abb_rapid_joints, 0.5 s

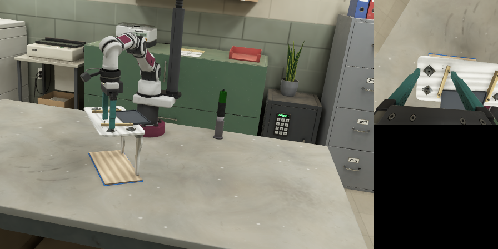R joints -1 55 37 -35 108 -159, 541 10 221, -1 0 -100, -81 -58 1, 80. Camera 1778 473 669, -94 -15 -32, -19 98 9
MoveAbsJ [-1.1,54.5,36.7,-34.5,108.3,-159.3], vmax, fine, tool0;
g_MoveTo 80.0;

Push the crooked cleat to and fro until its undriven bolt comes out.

MoveAbsJ [-1.2,54.1,40.8,-32.0,103.0,-156.7], vmax, fine, tool0;
